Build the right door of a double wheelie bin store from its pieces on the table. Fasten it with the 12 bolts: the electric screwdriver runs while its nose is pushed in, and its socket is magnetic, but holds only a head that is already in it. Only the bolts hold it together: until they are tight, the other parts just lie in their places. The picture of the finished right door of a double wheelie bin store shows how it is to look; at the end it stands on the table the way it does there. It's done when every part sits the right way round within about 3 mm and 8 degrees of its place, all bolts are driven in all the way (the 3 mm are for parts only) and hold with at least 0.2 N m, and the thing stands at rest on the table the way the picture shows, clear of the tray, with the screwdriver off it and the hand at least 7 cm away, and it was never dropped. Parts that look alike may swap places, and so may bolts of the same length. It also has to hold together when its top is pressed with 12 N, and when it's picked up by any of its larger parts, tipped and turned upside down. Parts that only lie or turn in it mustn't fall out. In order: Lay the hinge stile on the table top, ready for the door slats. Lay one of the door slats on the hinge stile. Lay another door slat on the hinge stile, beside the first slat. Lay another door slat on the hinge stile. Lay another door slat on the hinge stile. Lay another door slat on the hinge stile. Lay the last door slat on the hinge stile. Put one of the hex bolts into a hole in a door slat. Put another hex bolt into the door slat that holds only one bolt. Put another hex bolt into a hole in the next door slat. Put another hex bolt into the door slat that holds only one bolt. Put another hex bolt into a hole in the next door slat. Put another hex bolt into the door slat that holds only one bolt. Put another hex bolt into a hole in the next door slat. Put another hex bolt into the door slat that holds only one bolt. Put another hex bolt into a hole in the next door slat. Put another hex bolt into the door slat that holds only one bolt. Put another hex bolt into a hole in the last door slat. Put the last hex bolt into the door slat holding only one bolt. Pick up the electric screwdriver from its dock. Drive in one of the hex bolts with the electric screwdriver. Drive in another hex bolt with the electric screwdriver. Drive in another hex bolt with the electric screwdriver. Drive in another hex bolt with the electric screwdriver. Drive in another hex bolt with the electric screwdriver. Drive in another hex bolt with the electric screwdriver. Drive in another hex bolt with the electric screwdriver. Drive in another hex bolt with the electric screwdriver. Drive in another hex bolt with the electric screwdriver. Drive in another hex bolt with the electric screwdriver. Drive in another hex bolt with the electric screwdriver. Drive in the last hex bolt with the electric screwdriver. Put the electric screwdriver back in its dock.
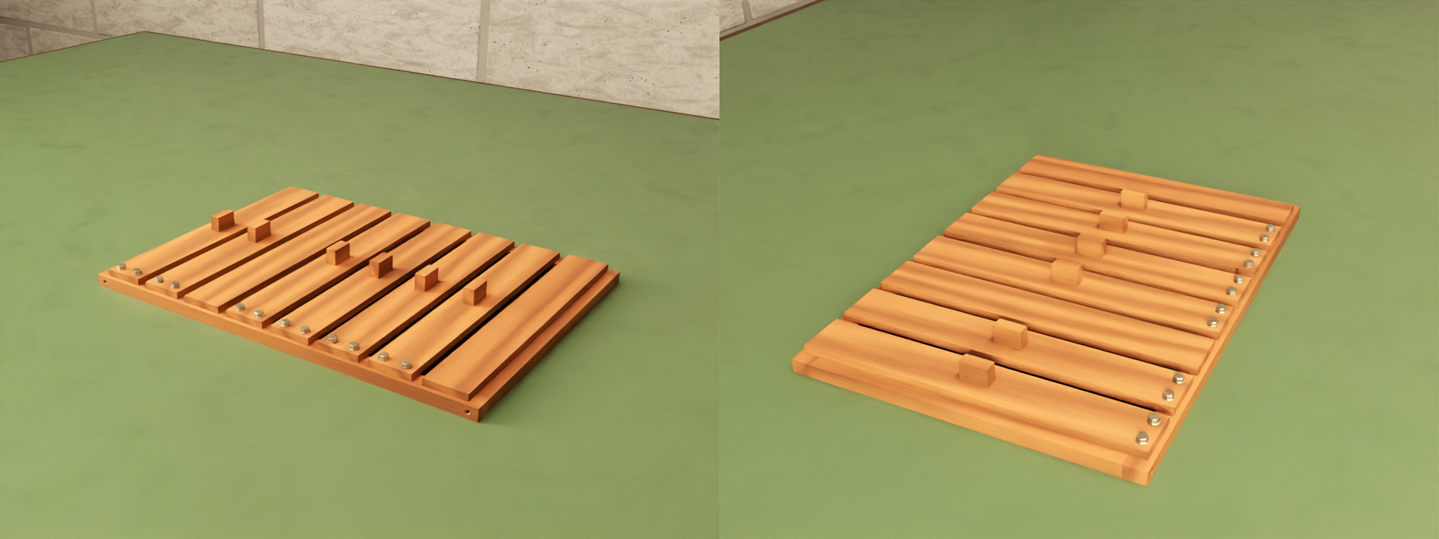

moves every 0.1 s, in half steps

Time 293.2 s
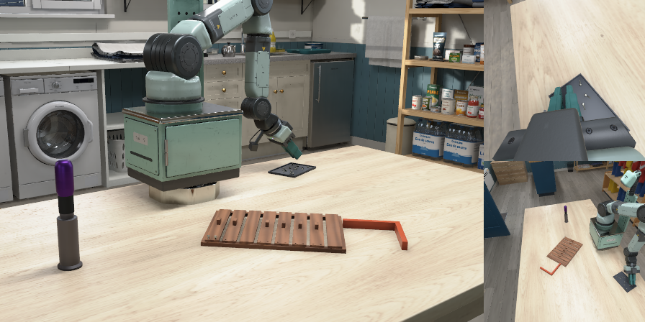C513 R547610722560572535550500413010e509487701

R482504527502492496500
R494502508
R498500502
hold
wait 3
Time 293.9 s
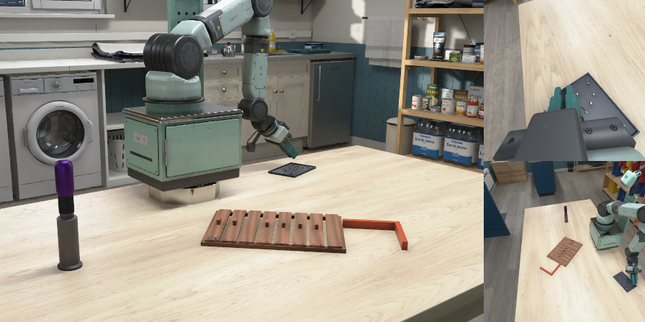C513 R546611724560571537552500415010e509488702

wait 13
R500506498500498500500
R500514498500496500500
R502518498500496500500
R502518498500496500500
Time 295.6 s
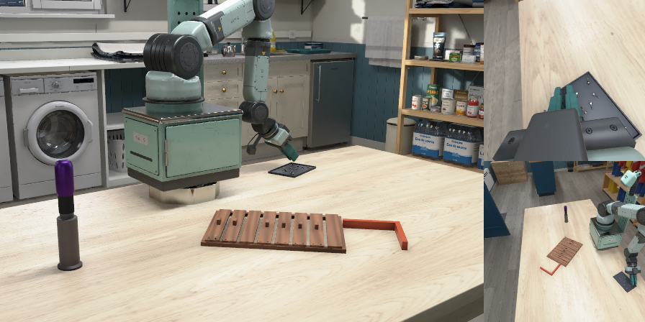C513 R546613723560571538554500416010e510490702

R502518498498496500500
R502514498
R502510500
R500508500
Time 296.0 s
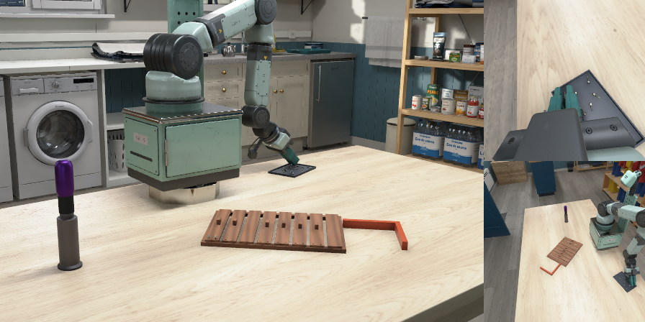C513 R546616723559571539555500417010e512493702

hold
hold
R500502498500500502490
hold
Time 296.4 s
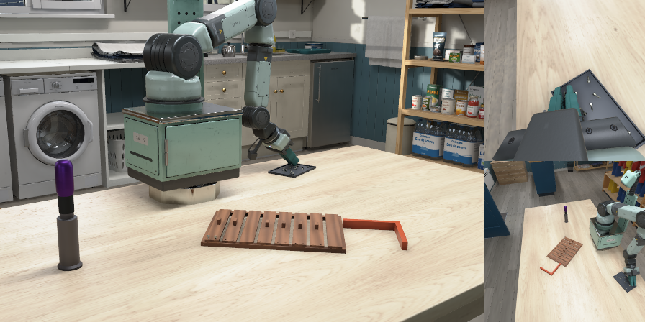C513 R546617723559571539555500417010e512494702

R500502500500500500500
hold
hold
R500502500
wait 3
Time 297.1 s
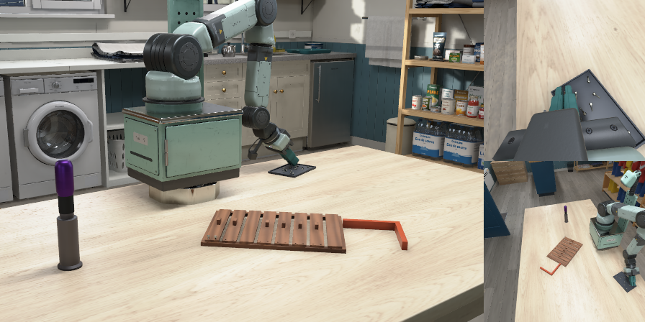C513 R546617723559571539555500417006e512494702

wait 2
R500500500
R500496500
R502490498
R509480488500504502500
R517472475500508506500
